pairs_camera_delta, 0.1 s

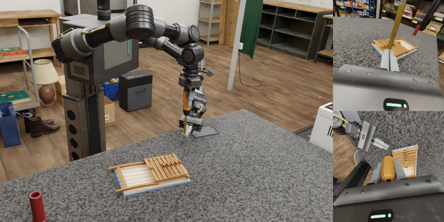R 91 -41 1341, -8 90 43, 36 43 -83, 31. L 86 111 1431, -35 54 -77, -94 -20 29, 2. Base. Camera 829, 5 -90 -44

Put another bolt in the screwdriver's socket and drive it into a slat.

R: position x=+1 y=+1 z=-2 rotation rx=-0.1 ry=-0.1 rz=+0.1 grip=-31 | L: position x=+0 y=-1 z=+0 rotation rx=-0.2 ry=+0.0 rz=+0.0 grip=+1 | base forward=+0 left=+0 turn_left=+0.0
